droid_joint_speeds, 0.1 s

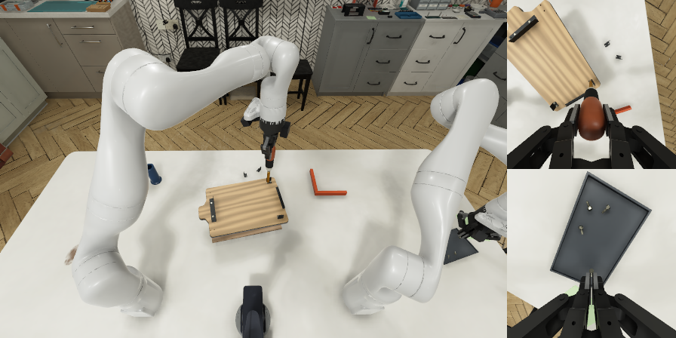R joints -27 60 68 103 -62 64 -110, 251 -757 805, 0 0 -100, 74 67 0, 2. L joints 49 35 8 65 -5 80 -111, 451 -60 1029, 0 -1 -100, 93 -35 1, 34. Camera -84 -1 1581, 63 -1 -77, -1 -100 0

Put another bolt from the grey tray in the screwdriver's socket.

[0.00, 0.00, 0.00, 0.00, 0.00, 0.00, 0.00, 1.00, 0.00, 0.02, 0.00, 0.09, 0.00, -0.11, 0.00, 1.00]
